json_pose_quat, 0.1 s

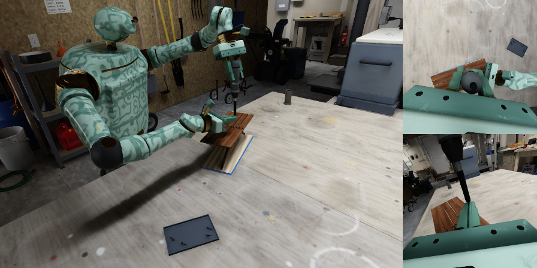R 608 4 187, 63 76 -16, 77 -64 0, 2. L 619 8 357, 31 -26 -91, -64 -77 0, 31. Base. Camera 782 -847 601, -30 82 -48, 95 31 -6
{"right": {"position": [0.608, 0.004, 0.187], "rotation": [0.274, -0.690, -0.325, -0.586], "gripper": 0.002}, "left": {"position": [0.619, 0.008, 0.357], "rotation": [0.070, 0.920, -0.332, 0.196], "gripper": 0.031}, "base": [0.000, 0.000, 0.000]}

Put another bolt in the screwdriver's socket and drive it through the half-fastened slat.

{"right": {"position": [0.608, 0.004, 0.188], "rotation": [0.274, -0.689, -0.324, -0.588], "gripper": 0.000}, "left": {"position": [0.619, 0.009, 0.356], "rotation": [0.071, 0.920, -0.332, 0.194], "gripper": 0.000}}
